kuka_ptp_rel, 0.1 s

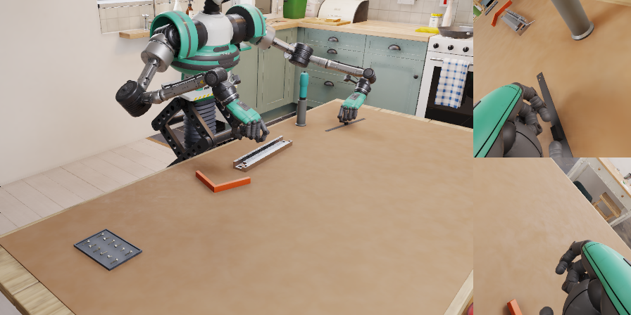R joints 25 53 -7 109 56 -75 5, 525 -326 143, 0 -1 -100, 96 27 0, 29, tips 16 16 107, 16 77 108, 6 44 74, -10 40 66, -22 39 59. L joints 48 52 -37 58 97 -93 -105, 483 395 10, 0 0 -100, 15 99 0, 16, tips 17 -25 106, 17 -68 107, 7 -44 74, -10 -40 66, -21 -39 60. Torso joints 233. Base. Camera 1334 -1307 658, -60 69 -41, 75 66 1

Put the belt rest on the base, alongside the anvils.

R: GRIP(29.2)
L: PTP_REL {A1 -0.08, A2 -0.10, A3 -0.02, A4 -0.26, A5 -0.06, A6 0.10, A7 -0.25}
L: GRIP(16.2)
